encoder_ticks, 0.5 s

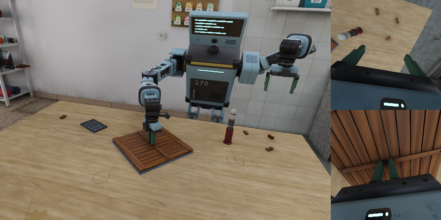R joints 112 22 -89 47 -94 83 -114, 676 -248 36, -1 1 -100, 66 75 0, 17. L joints -1 129 46 98 123 -92 34, 480 346 329, 0 0 -100, 0 100 0, 110. Torso joints 359. Base. Camera 1593 16 646, -89 -19 -41, -23 97 4
3322,2302,1036,2584,982,2995,750,17,2032,3518,2568,3161,3449,1006,2432,110,359,0,0,2048

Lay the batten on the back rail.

3323,2299,1036,2577,982,2995,746,29,2032,3518,2568,3161,3449,1006,2432,110,359,0,0,2048
